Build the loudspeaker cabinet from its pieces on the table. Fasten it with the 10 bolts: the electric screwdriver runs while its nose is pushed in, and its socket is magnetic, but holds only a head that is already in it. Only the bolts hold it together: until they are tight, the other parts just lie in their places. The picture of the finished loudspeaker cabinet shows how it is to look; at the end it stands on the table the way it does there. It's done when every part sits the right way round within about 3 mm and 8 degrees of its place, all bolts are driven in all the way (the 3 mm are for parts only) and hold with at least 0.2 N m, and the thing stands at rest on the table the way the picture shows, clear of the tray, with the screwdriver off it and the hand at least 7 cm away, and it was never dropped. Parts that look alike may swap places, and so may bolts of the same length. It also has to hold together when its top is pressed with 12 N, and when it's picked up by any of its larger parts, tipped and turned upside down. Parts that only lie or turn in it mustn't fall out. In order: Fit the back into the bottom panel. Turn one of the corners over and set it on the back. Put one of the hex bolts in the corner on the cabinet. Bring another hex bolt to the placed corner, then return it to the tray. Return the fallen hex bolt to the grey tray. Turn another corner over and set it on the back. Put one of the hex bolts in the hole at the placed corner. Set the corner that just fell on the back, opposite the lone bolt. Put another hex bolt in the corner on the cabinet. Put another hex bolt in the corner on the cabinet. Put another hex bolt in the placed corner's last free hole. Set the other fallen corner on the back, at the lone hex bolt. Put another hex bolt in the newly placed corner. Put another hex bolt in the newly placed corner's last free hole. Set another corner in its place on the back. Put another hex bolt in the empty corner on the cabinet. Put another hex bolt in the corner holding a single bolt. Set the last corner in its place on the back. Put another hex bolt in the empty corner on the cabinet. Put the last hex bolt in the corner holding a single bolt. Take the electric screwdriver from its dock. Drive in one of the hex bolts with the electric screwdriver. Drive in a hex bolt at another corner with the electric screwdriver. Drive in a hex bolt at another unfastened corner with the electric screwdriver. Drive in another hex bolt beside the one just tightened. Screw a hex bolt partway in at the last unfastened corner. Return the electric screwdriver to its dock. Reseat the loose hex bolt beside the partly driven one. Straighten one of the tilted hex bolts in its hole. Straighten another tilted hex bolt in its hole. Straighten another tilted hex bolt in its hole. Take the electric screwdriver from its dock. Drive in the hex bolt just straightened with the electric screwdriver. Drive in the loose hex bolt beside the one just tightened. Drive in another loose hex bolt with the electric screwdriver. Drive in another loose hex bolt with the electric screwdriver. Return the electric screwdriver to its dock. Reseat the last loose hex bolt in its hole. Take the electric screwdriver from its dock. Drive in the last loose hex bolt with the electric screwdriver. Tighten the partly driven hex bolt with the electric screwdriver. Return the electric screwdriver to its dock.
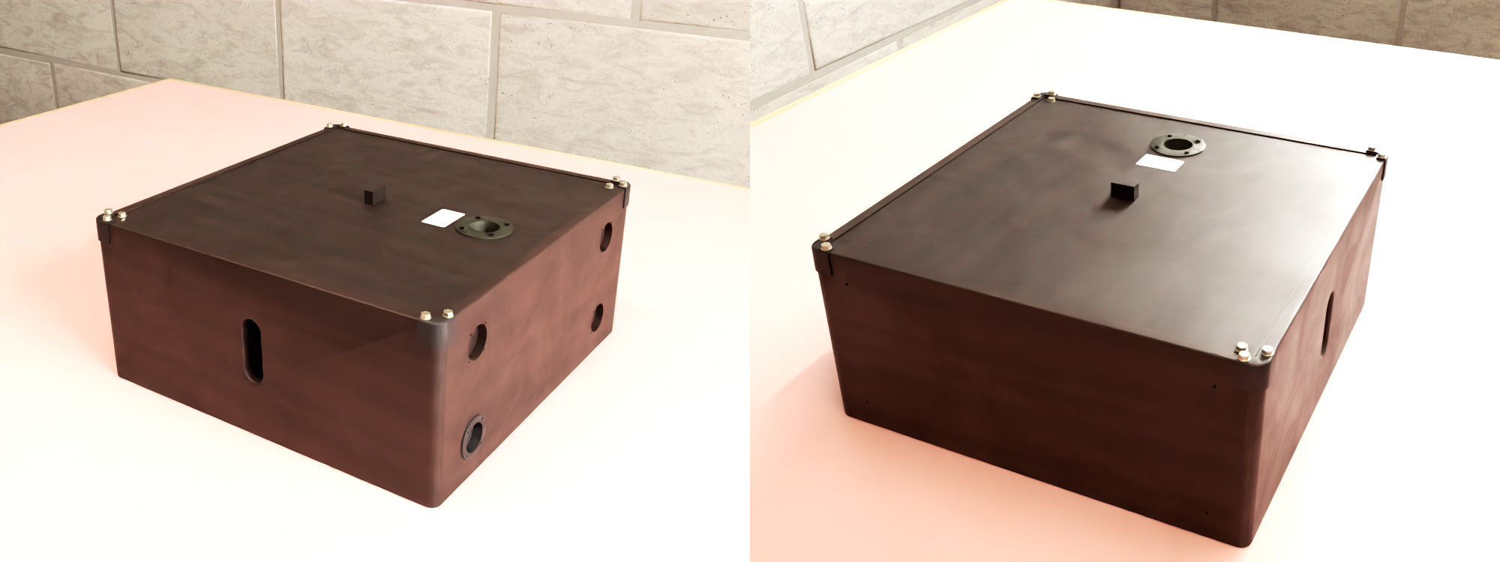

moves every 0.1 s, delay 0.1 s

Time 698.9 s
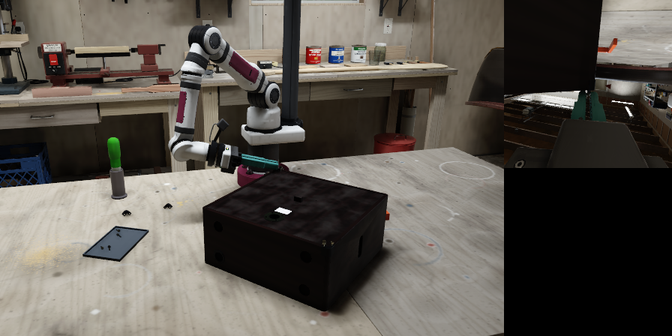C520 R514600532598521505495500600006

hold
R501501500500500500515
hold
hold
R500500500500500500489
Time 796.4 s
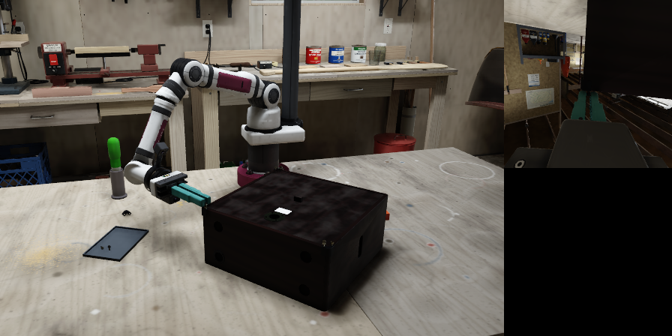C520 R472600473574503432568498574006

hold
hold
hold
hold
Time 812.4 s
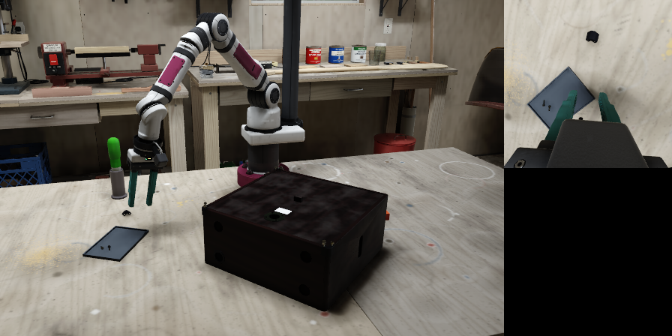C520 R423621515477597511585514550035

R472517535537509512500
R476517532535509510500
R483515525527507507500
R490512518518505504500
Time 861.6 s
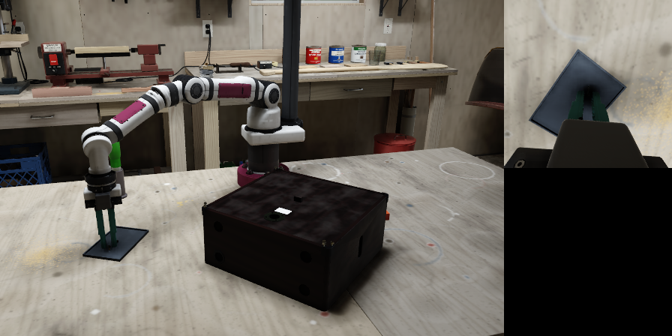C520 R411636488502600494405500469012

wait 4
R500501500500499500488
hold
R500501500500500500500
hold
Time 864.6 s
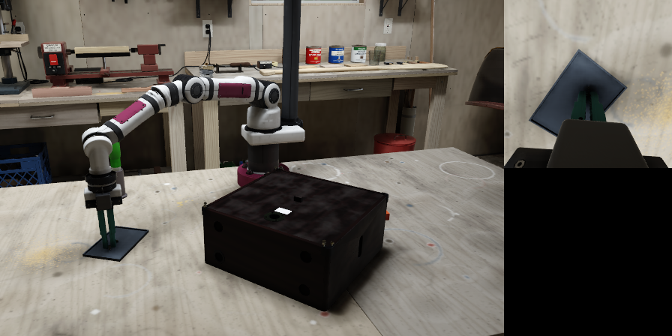C520 R411636488502600494405500468006

R501482500
R505477499500498501500
R509472495499495502500
R514467490499492503500
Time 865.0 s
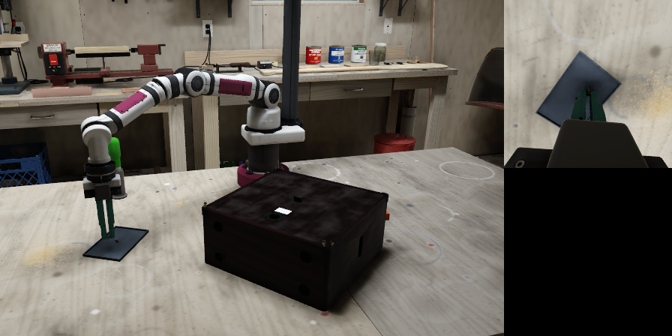C520 R412629488501600493406499467006

R520464485499489505500
R528463481499485507500
R534465479498483508500
R539467478497481509500
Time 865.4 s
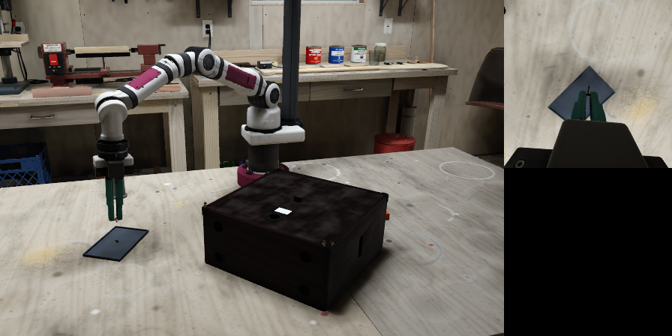C520 R420614482494599491413491452006

R542470479497480509500
R544475480498479510500
R546480480498478511500
R547483481497478511500
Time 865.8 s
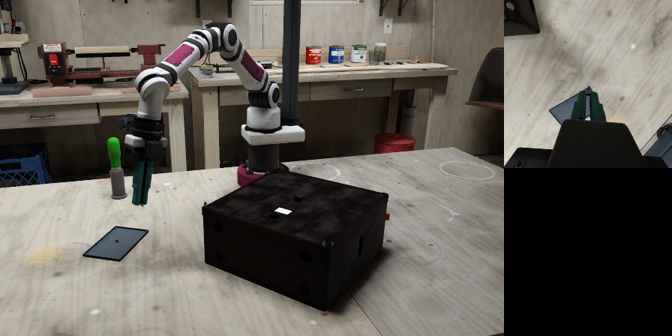C520 R438601473483597483433476430006

R549485483496478511500
R550488486497477511500
R551490487497477511500
R553491488496477512500
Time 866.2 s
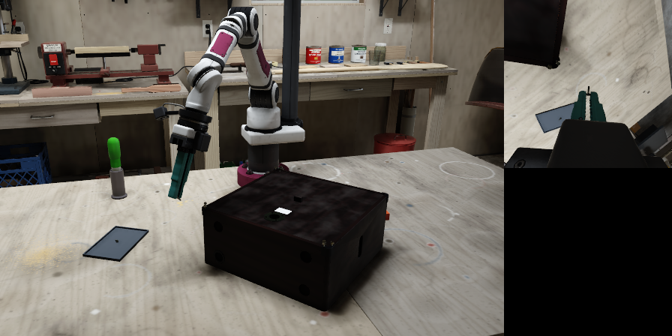C520 R459594465473592471466463414006

R553492491496477513500
R553496494496477513500
R554499496496478513500
R557500497496478513500
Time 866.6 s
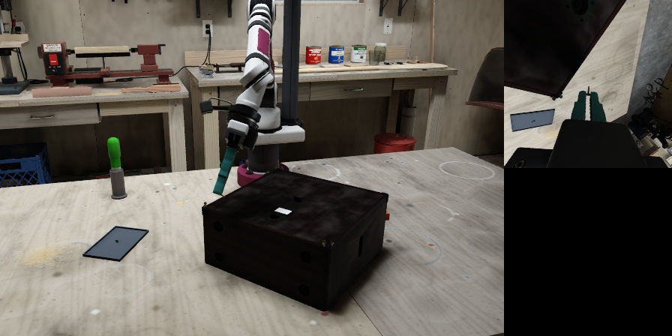C520 R482591462468584456505455411006

R558501500495478513500
R555501503494478514500
R553501505494478514500
R552501505494478514500
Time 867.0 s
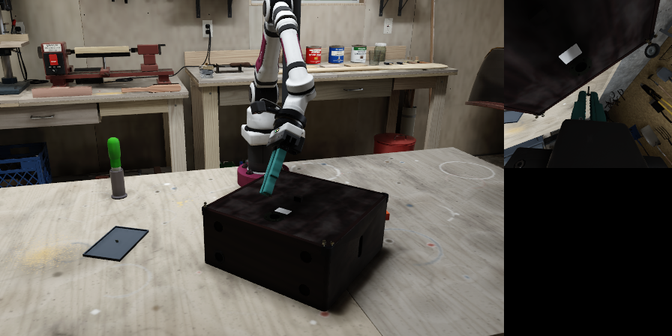C520 R506591462468573439542454422006

R552502507494479515500
R551504509493480515500
R552504512492480515500
R552503516491480515500
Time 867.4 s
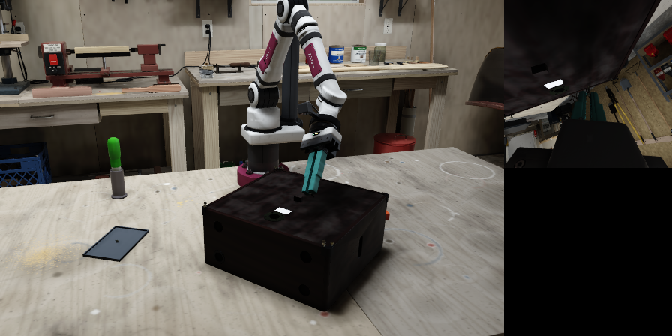C520 R529592465475560424574461445006

R552503519491481515500
R552503522490481515500
R552505525489482515500
R549505527489483514500
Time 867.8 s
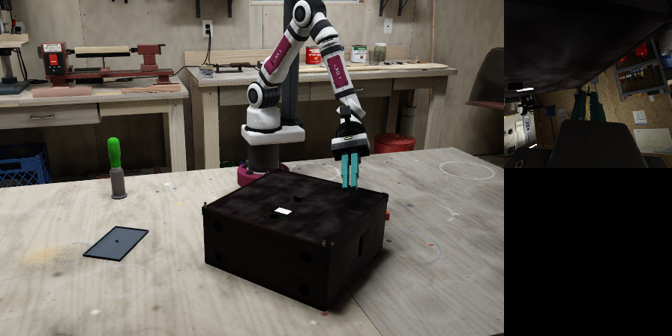C520 R552593474487544411593475474006

R543506526490485513500
R534506522491487511500
R523506515493491508500
R512505508495495505500
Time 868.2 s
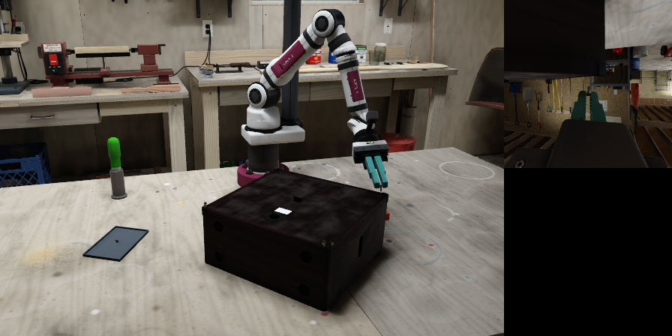C520 R571595485501529404600492499006

R505504503
R501502501
hold
hold
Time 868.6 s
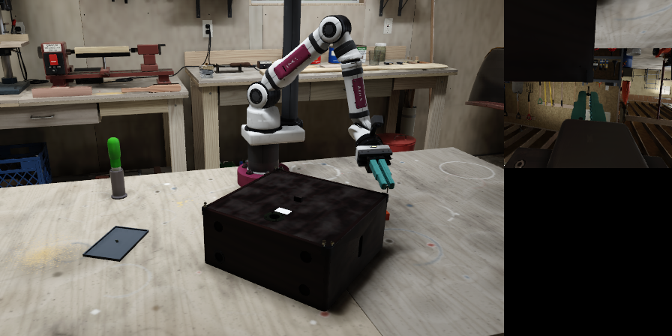C520 R574597487504525403600496503006

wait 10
R500501500
R500503500
R501503499
R501503499
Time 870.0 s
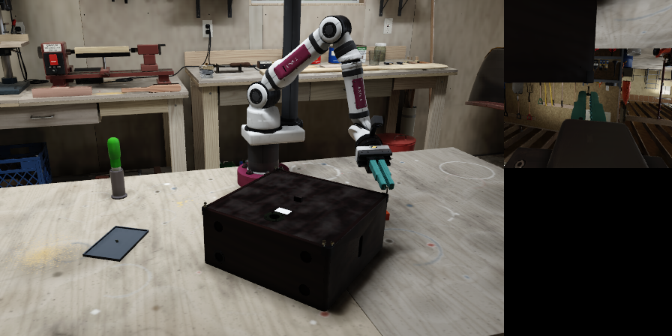C520 R574597487504525403600496503006

R500503500
R500503500
R500502500
R500501500
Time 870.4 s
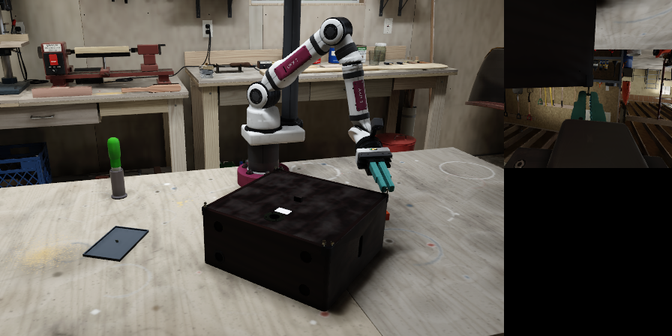C520 R574599487504525403600496503006

R499502500
R500500500
hold
hold
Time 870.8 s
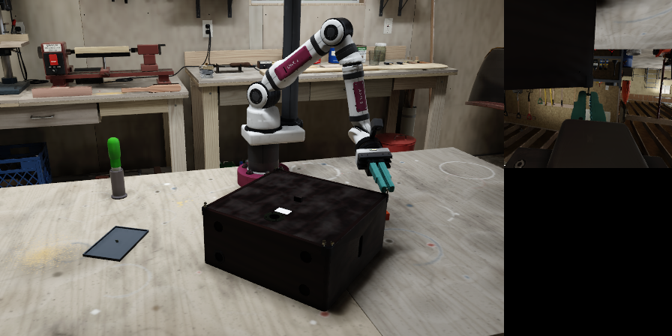C520 R574599487504524403600496503006

hold
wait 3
R499500501
hold
R499501500
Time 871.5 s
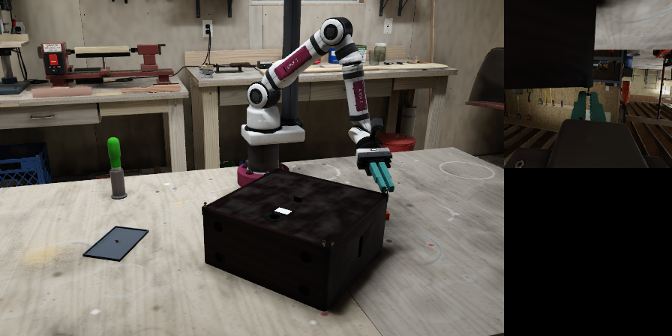C520 R574599487504525403600496503006

R499501500
hold
R498501500
hold
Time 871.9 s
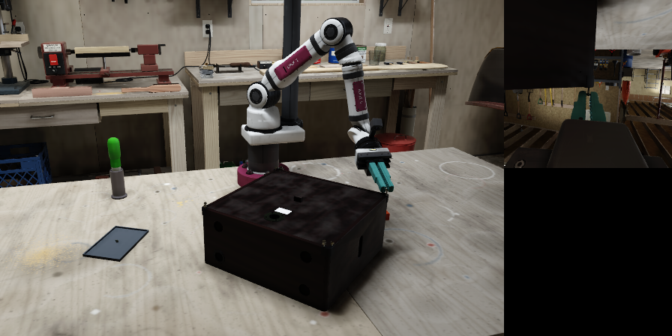C520 R574599487504524403600496503006

R499501500
R499501501
R500502501
R500504501
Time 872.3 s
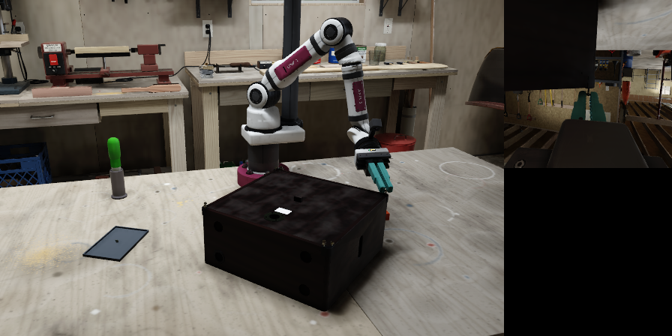C520 R573599487504524403600496503006

R499504501
R499503500
R499503500
hold
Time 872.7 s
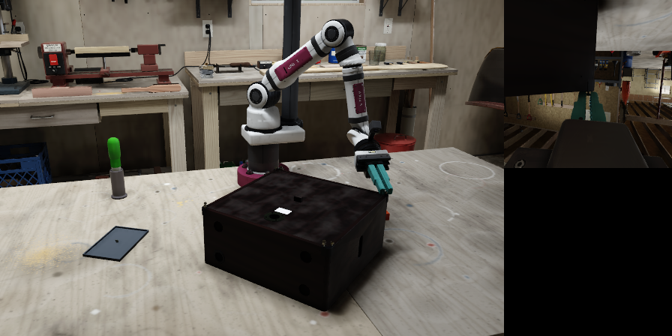C520 R573600487504524403600496504006

hold
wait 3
R499502501501500500514
hold
R499502501500500501505
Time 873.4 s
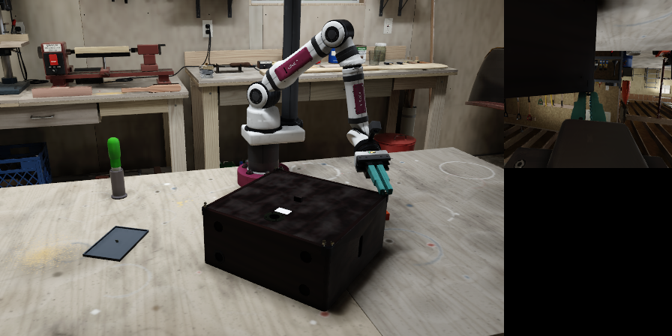C520 R573600487505524403600496504006

hold
R500500500
hold
hold
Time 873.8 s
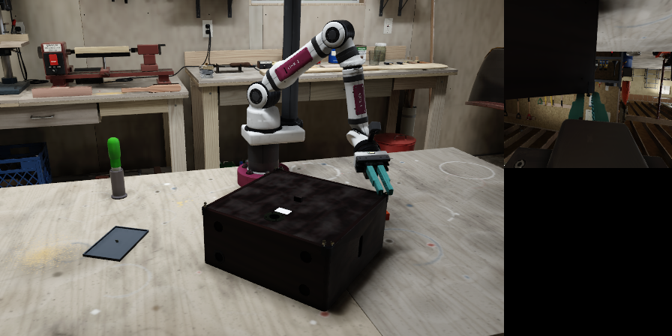C520 R573601488504524403600497504011

hold
hold
hold
hold
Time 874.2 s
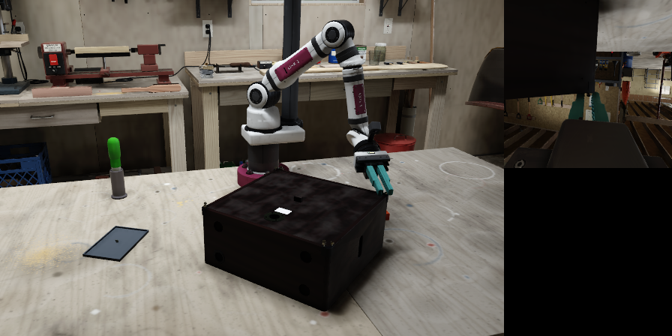C520 R573601488504524403600497504011

hold
hold
hold
hold
hold
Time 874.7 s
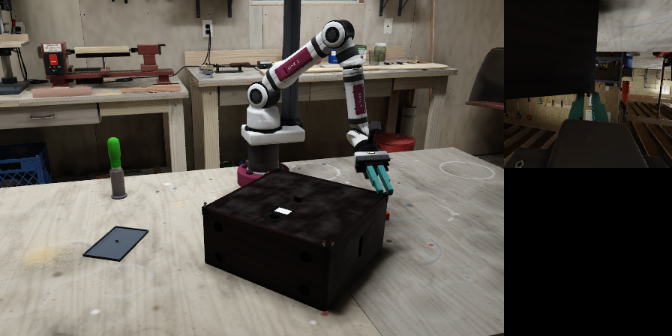C520 R573601488504524403600497504011

hold
hold
hold
hold
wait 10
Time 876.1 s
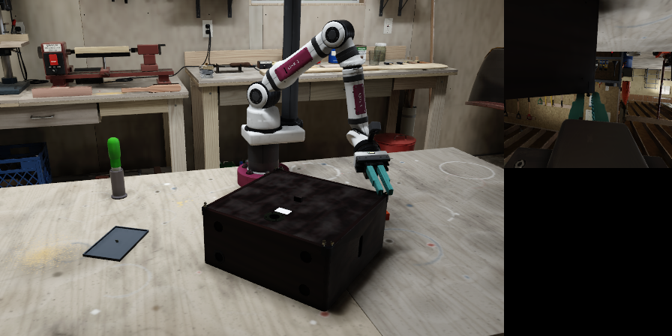C520 R573601488504524403600497504011

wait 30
R500499500
R500496501
R499492502
R499488503
R497485501501502498500
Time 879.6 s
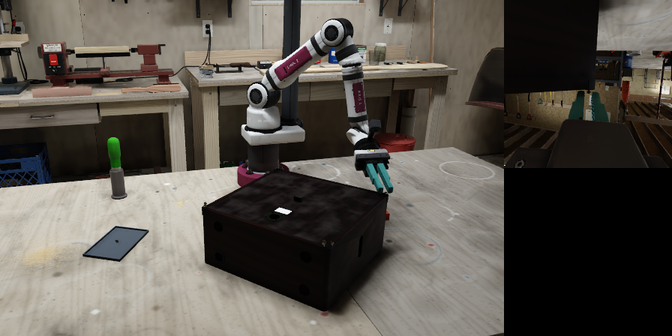C520 R573599488504524403600497504011

R492484497501505494500
R482485490502510489505
R470486481502517483500
R460488476502522478504
